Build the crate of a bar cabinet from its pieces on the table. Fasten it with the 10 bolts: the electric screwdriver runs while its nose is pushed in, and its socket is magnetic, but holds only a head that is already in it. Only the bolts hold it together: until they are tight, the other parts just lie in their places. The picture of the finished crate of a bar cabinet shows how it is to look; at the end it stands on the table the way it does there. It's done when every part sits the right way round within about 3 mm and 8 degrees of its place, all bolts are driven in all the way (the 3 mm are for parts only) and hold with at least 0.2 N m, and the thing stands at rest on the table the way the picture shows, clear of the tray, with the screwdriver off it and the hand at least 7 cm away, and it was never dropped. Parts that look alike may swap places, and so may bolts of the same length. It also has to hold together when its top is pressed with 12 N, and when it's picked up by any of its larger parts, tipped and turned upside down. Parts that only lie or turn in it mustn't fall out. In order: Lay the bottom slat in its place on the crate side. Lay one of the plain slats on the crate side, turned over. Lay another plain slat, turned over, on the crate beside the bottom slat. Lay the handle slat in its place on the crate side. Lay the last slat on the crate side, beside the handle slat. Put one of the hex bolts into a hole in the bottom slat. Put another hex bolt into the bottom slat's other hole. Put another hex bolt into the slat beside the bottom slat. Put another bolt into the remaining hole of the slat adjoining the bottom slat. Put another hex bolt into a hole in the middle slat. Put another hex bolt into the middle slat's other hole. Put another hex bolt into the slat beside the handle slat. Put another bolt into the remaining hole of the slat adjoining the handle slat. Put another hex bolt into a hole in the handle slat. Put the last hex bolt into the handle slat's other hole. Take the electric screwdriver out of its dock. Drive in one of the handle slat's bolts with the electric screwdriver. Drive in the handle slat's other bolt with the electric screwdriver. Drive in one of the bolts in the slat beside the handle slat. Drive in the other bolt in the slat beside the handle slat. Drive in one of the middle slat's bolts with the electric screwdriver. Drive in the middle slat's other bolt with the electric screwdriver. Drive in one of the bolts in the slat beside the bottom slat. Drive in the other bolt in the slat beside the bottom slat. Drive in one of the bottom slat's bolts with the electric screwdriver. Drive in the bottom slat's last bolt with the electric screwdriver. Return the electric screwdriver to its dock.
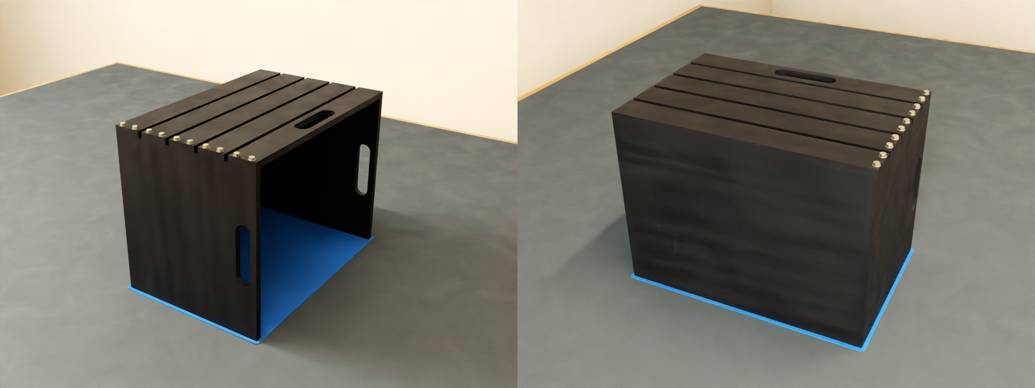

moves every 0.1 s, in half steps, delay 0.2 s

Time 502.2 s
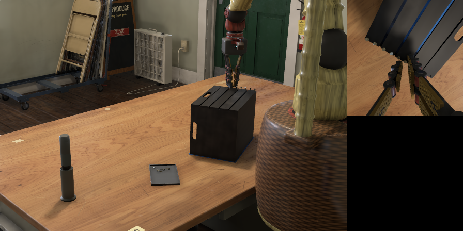C520 R561636734500600500402500478012e586496661

hold
hold
hold
hold
hold
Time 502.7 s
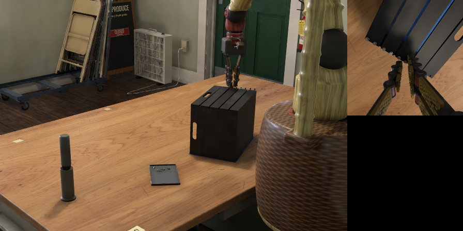C520 R561636734500600500402500478012e586496661

hold
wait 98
R501488496
R501472494500498500500
R490462479500492500503
R469468448500482500500
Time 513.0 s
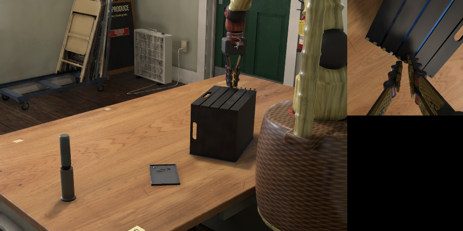C520 R561636734500600500402500478012e587496661

R448478422500472500507
R440488412500466500500
R440492412498464500510
R442494415498464500500
R439492416498464502503
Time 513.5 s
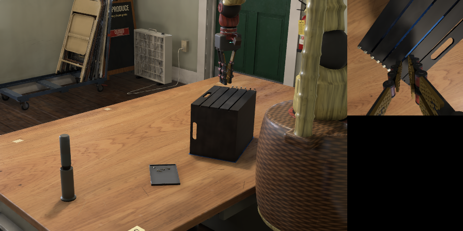C520 R552630721500600501408501461017e584489650

R434494413498464502500
R430496410498464502500
R428496410500466502503
R430496410500466502509
R432498411498464502500
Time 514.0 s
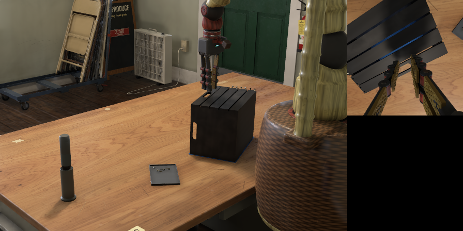C520 R534629698501600500426501433026e577485638

R434498411498464502500
R437498416498464502500
R441500417498464502500
R442502415498464502500
R442508415498464502500
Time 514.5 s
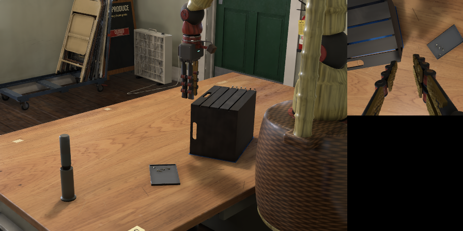C520 R516629674501600501452501413035e570483627

R442516415498464502500
R448536424498462502500
R460566444498462502500
R472590461498464502500
R478600472498464502500
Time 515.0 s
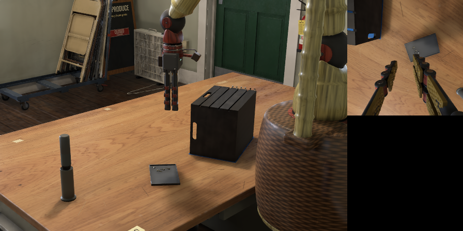C520 R500633652501600500483500401035e561485619

R481602475500464502500
R483604474499464504500
R486604472499466504500
R488600473500468502500
R491588477500474502500
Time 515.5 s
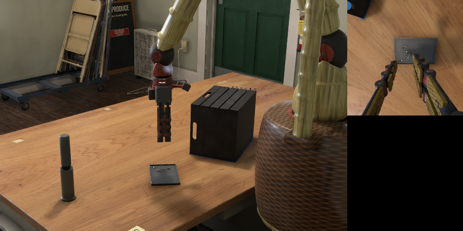C520 R493660643501600499517499401035e544501622

R494562488500484502500
R498536500
hold
hold
hold
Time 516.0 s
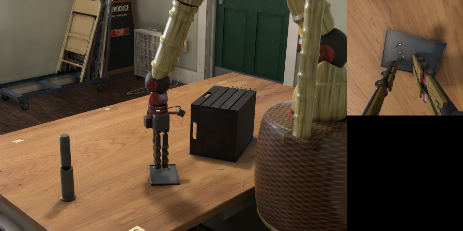C520 R490680639501600499535499406035e533516623

R504498499
hold
hold
hold
hold
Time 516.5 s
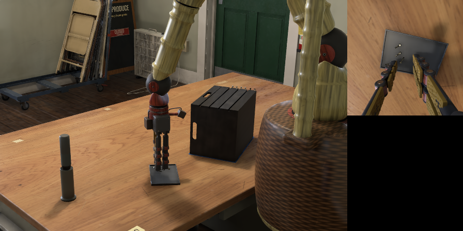C520 R490681639501600499535499406035e533516623

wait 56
R502500500
R502504500
R502506498500498502500
R500506498
R500506500502500502500
R502508500
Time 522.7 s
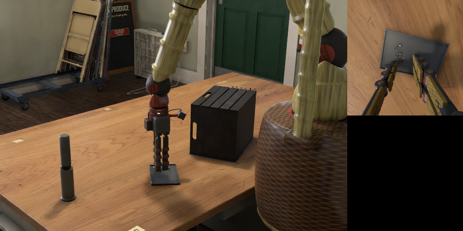C520 R490682639500600499536499407035e532517623

R502508498
R502508498
R502504498
hold
R502498500
